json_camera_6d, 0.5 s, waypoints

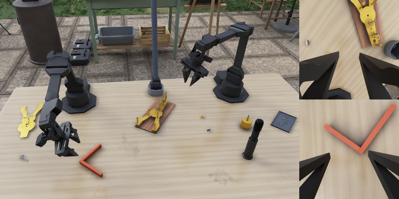R -320 214 1096, 34 60 73, 7 75 -65, 63. L 199 -88 1269, -18 77 61, -64 -56 53, 33. Camera 918, 0 -80 -60
{"right": {"position": [-0.320, 0.214, 1.096], "rotation": [0.938, -0.270, -0.217, 0.066, 0.754, -0.653], "gripper": 0.063}, "left": {"position": [0.199, -0.088, 1.269], "rotation": [-0.747, 0.296, -0.596, -0.641, -0.559, 0.526], "gripper": 0.033}}

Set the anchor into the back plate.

{"right": {"position": [-0.455, 0.228, 1.094], "rotation": [0.939, 0.074, -0.337, -0.299, 0.663, -0.686], "gripper": 0.060}, "left": {"position": [0.253, -0.093, 1.273], "rotation": [-0.959, -0.105, -0.262, -0.143, -0.621, 0.771], "gripper": 0.049}}
